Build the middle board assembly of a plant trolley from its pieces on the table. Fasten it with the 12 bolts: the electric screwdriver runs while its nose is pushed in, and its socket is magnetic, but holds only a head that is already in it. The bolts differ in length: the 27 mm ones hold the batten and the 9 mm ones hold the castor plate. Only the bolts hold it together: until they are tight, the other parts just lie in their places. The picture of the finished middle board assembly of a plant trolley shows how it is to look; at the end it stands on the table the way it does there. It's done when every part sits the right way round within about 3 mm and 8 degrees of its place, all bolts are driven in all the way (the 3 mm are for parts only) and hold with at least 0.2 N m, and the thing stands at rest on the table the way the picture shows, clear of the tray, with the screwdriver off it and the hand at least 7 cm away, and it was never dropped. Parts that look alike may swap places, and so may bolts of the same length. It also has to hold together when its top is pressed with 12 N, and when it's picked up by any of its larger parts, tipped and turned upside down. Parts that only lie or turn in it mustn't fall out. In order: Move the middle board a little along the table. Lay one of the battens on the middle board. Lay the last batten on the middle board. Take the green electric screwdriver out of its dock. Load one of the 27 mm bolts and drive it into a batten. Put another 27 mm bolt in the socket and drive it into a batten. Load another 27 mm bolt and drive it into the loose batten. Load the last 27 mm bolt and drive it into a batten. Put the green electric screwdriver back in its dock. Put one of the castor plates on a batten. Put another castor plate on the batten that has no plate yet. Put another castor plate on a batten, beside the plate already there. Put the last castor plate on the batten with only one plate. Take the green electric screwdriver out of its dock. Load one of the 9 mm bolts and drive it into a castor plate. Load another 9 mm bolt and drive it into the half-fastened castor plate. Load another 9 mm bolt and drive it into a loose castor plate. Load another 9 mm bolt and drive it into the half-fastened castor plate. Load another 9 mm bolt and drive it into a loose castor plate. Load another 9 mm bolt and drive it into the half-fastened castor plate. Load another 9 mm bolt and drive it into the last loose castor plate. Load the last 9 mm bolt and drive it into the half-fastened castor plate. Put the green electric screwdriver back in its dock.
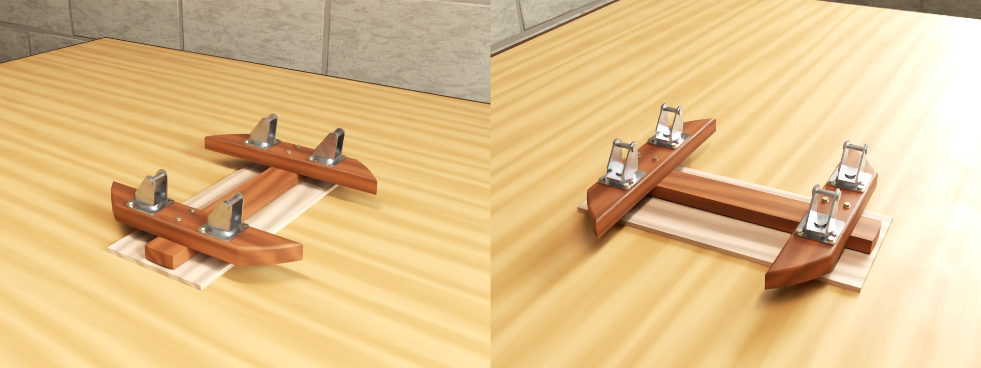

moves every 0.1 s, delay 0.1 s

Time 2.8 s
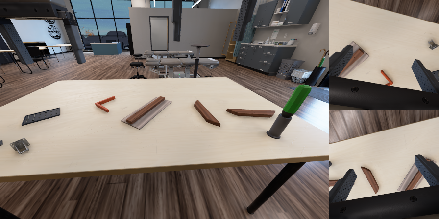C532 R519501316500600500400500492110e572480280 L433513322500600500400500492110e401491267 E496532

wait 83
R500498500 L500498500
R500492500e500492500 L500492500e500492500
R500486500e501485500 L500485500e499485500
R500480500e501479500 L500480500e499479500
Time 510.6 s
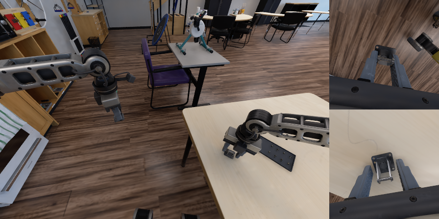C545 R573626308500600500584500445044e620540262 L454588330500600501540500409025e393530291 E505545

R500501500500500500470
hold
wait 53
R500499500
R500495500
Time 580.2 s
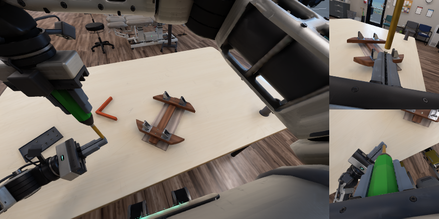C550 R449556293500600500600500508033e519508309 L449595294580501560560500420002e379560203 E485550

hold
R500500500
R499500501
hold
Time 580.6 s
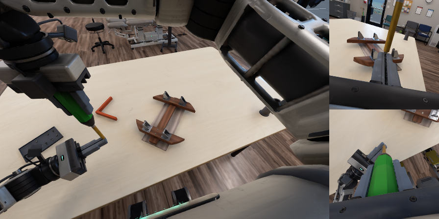C550 R449557293500600500600500508033e519509309 L449595294580501560560500420002e379560203 E485550

R500500499501500500500
hold
R501500500
R501501501500508500500
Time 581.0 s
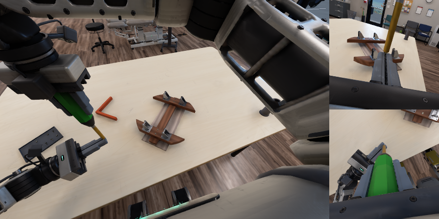C550 R449557293500600500600500507033e519508309 L449595294580501560560500420002e379560203 E485550

R501503501500518500500
R500503500500524500500
R500503500500524499500 L500498500501500499500
R500502500500504499500
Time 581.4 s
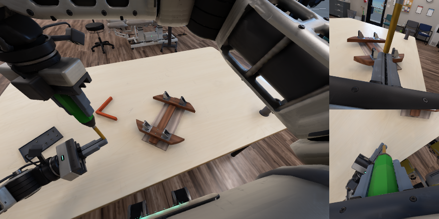C550 R449558293499600500599500485033e519508309 L449595294580501560560500420002e379560203 E485550

R500502500500477500500
R501501500501461500500
R501502499501457500500
R500502500500457500500
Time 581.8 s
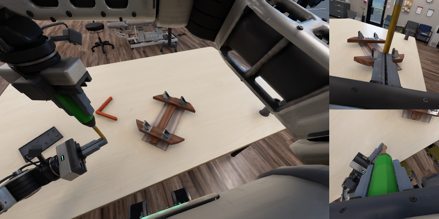C550 R449558293500600500599500514033e519509309 L449595294580501560560500420001e379560203 E485550

R500501500500457500500
R500501500501457500500
R500501499501456500500
R500502500500456500500
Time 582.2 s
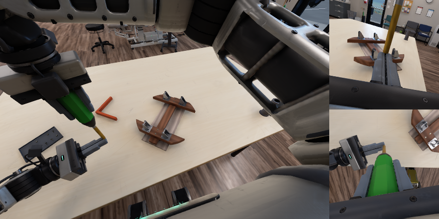C551 R449558293500600500572500569033e519511310 L449595294580500560560500420002e379560203 E485550

R500502500500457500500
R500501500500457501500
R499501500500458501500
R499500500500471501500
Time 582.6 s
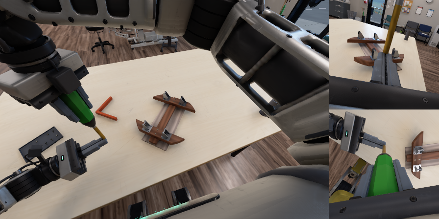C551 R449558293499600500525500597033e519513310 L449595294580500560560500420001e379560203 E485550

R499498499501487501500
R499498499
hold
hold
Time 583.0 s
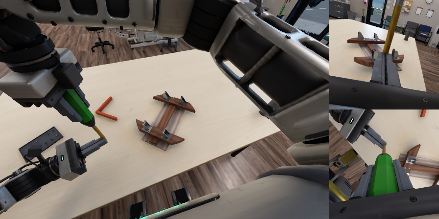C550 R449557293499600500500500600033e518513310 L449594294580500560560500420002e379560203 E485550

R500499500500500501500
hold
hold
hold
hold
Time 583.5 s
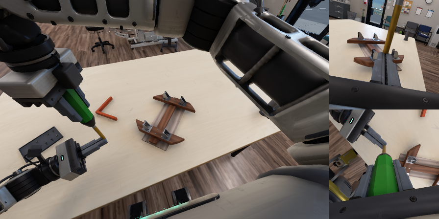C550 R449557293499600500500500600033e518513310 L449594294580500560560500420002e379560203 E485550

hold
hold
hold
R499499500
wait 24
L501500500500500500514
L501500500500500500510
hold
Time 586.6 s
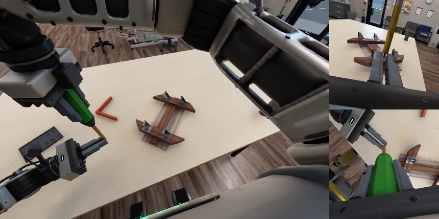C550 R448557293499600500500500600033e518513310 L449594294580500560560500420015e379560203 E485550

hold
R502499501 L499500499
R506500505 L496500497
R512500510 L491501495500501501500
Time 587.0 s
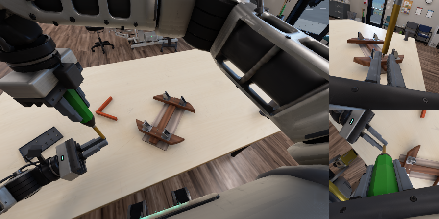C550 R449558294499600500500500600033e520514311 L449595293580500560560500420012e379560202 E485550

R520501516 L484502494500503504500
R528502522 L476504494500505509503
R534503529 L469507497500508514503
R538503533 L464510500500511518495
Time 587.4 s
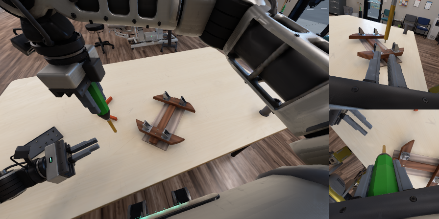C550 R461559303498600500500500600033e532515316 L439596291584510553553507415015e376552203 E485550

R539503534 L459512503500514523500
R540503533 L456513505500515526500
R540503533 L455514506500515527500
R540503533 L455514507500516527500
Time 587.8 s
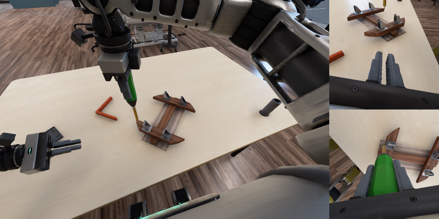C550 R478561318498600500500500600033e550518320 L420602293584541535528522407009e374548208 E485550

R540503532 L454514507499516527500
R540504532 L453513507500516526500
R540504533 L452513507500516526500
R540504533 L452513508500516527500
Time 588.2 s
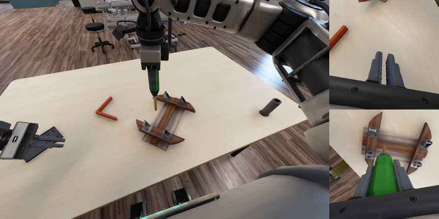C550 R495563332498600500499500600033e566521319 L400607296568572516496526404009e374550218 E485550

R539503533 L452513508500516527500
R539503532 L451512508501516527500
R539503532 L450511507501516527500
R539504532 L451510508500516527500
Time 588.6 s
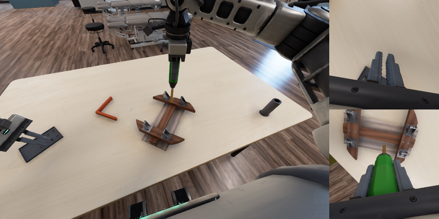C551 R510565345499600500499500600033e575523317 L381612299541591506468520407009e375551225 E485550

R537504531 L454511508500515525500
R534506528 L459514508500514522500
R528509523 L469517506501511517500
R520513517 L480519505501508512500
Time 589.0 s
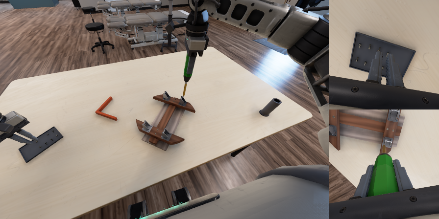C551 R527568359498600500500500600033e583525314 L360617302506600500444503417009e376551233 E485550

R511518509 L490521502500504507500
R504521504 L497520501500502503500
R501520501 L500515500
R500516500 L500509500
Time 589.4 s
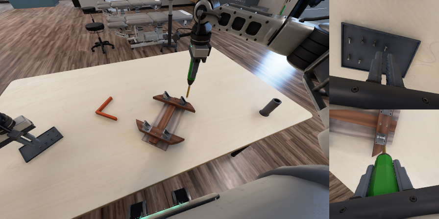C551 R530576362499600500500500600033e584528314 L357625302500600499441499419009e377554235 E485550

R500511499
R500506500
R500502500
L501500500
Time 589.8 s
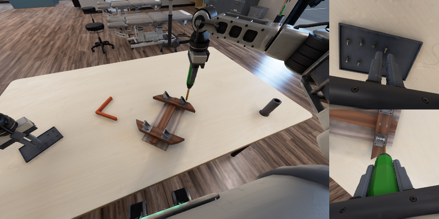C551 R530581362499600500500500600033e585531313 L357626303500600500441500419009e378555235 E485550

hold
hold
hold
hold
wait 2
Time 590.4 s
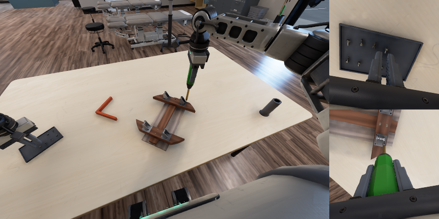C551 R530581362499600500500500600033e585531313 L358626303500600500441500419009e378555235 E485550

hold
hold
hold
hold
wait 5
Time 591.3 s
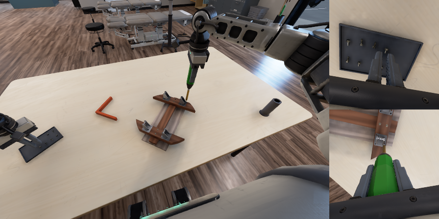C551 R530581362499600500500500600033e585531313 L358626303500600500441500419009e378555235 E485550

hold
hold
hold
hold
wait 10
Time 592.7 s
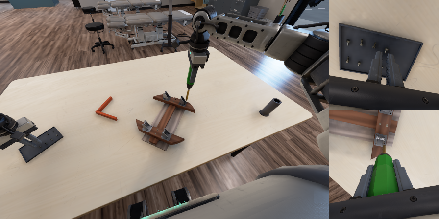C551 R530581362499600500500500600033e585531313 L358626303500600500441500419009e378555235 E485550

hold
hold
hold
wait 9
R500499499
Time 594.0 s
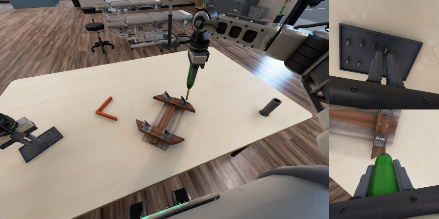C551 R530581362499600500500500600033e585531313 L358626303500600500441500419009e378555235 E485550

L499502500
R501500500 L499503499
R501501500 L499505499
R500501499 L499505499
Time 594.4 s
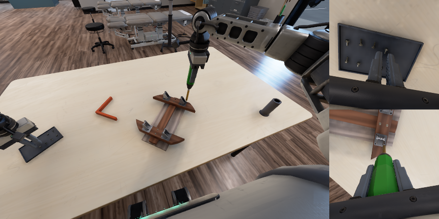C551 R530582362499600500500500600033e585531313 L357627303500600500441500419009e378555236 E485550

R500501499 L500506499
R500501500 L500505500500500500503
L500504500500500500503
L500502500500500500503
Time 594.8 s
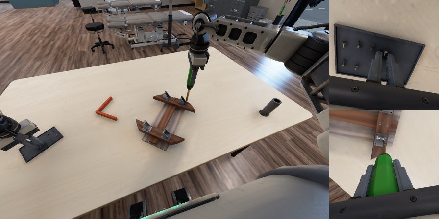C550 R530583361499600500500500600033e585531313 L357630302500600500441500419009e379556236 E485550

R499499500 L500501500500500500503
L500501501501500500496
R499499499
L501500500
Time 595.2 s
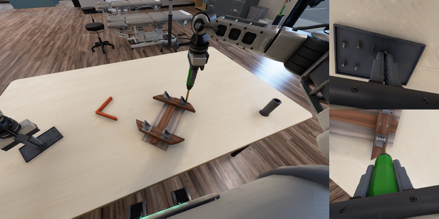C550 R530583361499600500500500600033e585531313 L357630302500600500441500419004e379556236 E485550

R501499499 L501501499
R502499500 L502501498
R501500502
L501501498499500499495
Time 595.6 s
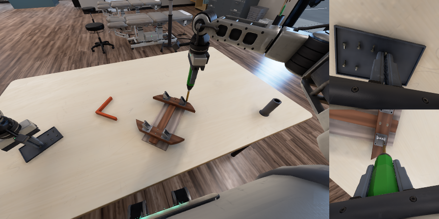C551 R530583361498600500500500600033e585531313 L358630302499600501441500419004e378556235 E485550

R499501500
R499501499 L501502499500500500500
hold
hold
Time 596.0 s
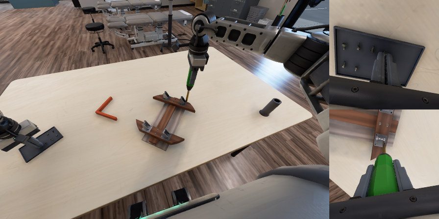C551 R530584361499600500500500600033e585532313 L358630302500600500441500419002e378556235 E485550

R500499500
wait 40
R500500500 L500500500
R500502500 L500496500
R500504500 L500489500
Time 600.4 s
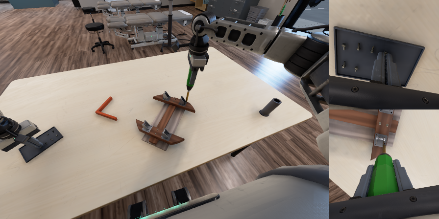C550 R530584361499600500500500600033e585532313 L358630302500600500441500419002e378556235 E485550

R500506499 L500479500
R500507499 L504474500499499498500
R500506500 L512472498497499494500
L524474497496498490500
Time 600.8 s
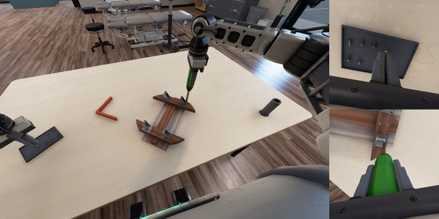C550 R530585361499600501500499600033e585532314 L360621302502600499442500419002e376552234 E485550

L537479495493496484500
R500505500 L547484494491494479500
L556488495489493475500
L560489494489493473500
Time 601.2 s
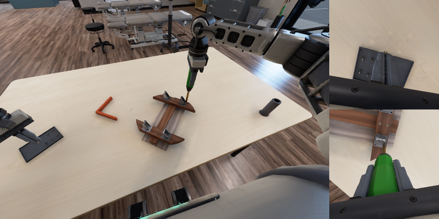C550 R530585362499600500500500600033e585532314 L373613300523597492447505416002e376551235 E485550

L561489494489493472500
L561488494488493471500
R500505500 L561487495488493471500
L560486496488493472500
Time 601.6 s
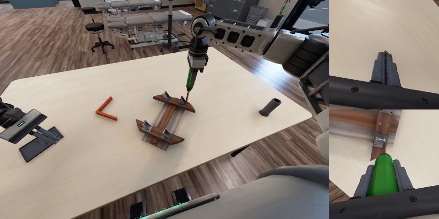C550 R530585362499600500500500600033e585532314 L402607297564574480461510409002e380558237 E485550

L560486495488493472500e506516498
L560486495489493472500
L558485495489493472500
R500505500500500500500 L555485496489493474500
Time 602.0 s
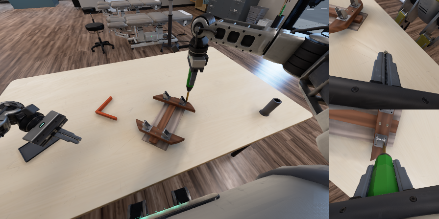C550 R530585362499600500500500600033e585532314 L425601295587543478472508404002e382563236 E485550

L548487498490494477500
L538490498492495481500
L526493499494496486500
L516496499497497492500
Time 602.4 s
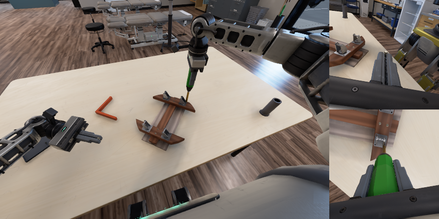C550 R530585362499600500500500600033e585532314 L447595293598505483483501401002e387573233 E485550

L507499500499499497500
L502500500
hold
L500500500500500500500
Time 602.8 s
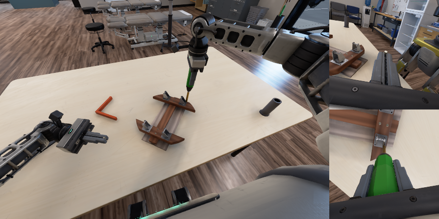C550 R530585362499600500500500600033e585532314 L450594293599500485485500401002e388574233 E485550

hold
hold
hold
hold
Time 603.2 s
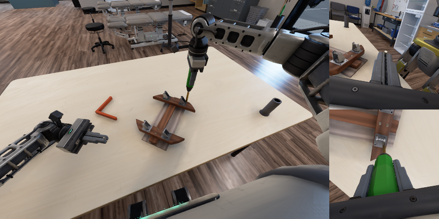C550 R530585362499600500500500600033e585532314 L450594293599500485485500401002e388574232 E485550

hold
hold
hold
hold
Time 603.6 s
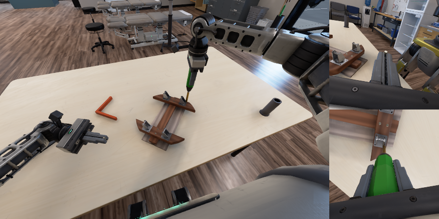C550 R530585362499600500500500600033e585532314 L450594293599500485485500401002e388574232 E485550

hold
hold
hold
hold
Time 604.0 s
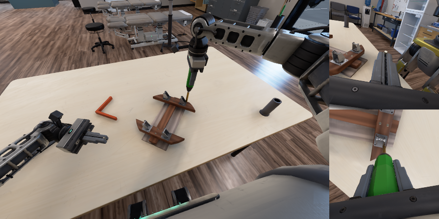C550 R530585362499600500499500600033e585532314 L450594293599500485485500401002e388574232 E485550

hold
hold
hold
hold
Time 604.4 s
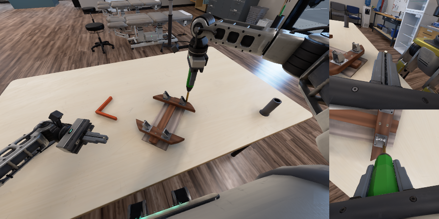C550 R530585362499600500499500600033e585532314 L450594293599500485485500401002e388574232 E485550

hold
hold
hold
hold
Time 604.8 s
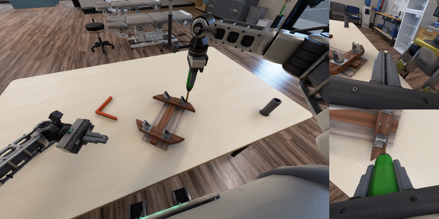C550 R530585362499600500500500600033e585532314 L450594293599500485485500401002e388574232 E485550

hold
hold
hold
hold
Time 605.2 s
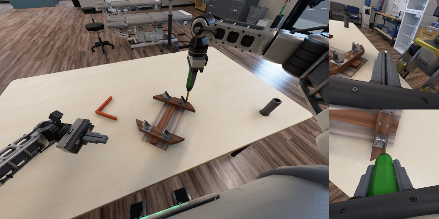C550 R530585362499600500500500600033e585532314 L450594293599500485485500401002e388574232 E485550

R500505500
hold
hold
hold
